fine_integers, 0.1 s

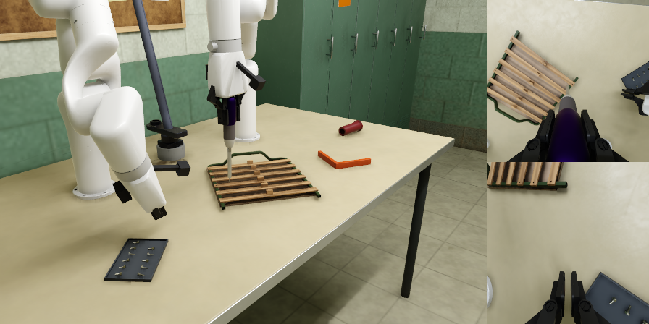R 412 -352 73, -20 43 -88, 89 -30 -35, 8. L 437 -130 260, 3 0 -100, 6 -100 0, 36. Camera 1127 -812 512, -64 68 -37, 73 68 -2
41176,-35235,7300,-22048,-14725,-978,800,43715,-12986,25992,31377,977,413,3636

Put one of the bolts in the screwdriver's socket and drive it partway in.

42862,-37563,7164,-25507,-13355,1434,900,46454,-8699,25707,31362,1378,545,0
